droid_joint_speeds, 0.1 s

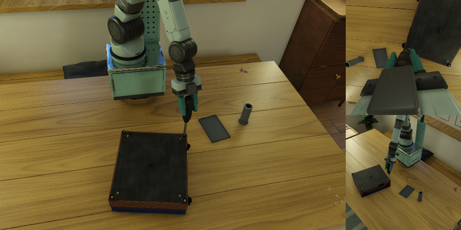R joints -33 19 -7 129 -12 12 24, 394 154 253, 35 9 -93, 26 -97 0, 38. Camera 1063 -76 973, -66 17 -73, 20 98 5

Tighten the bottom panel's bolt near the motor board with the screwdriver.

[0.07, -0.22, 0.08, -0.06, 0.04, 0.28, -0.07, 1.00]
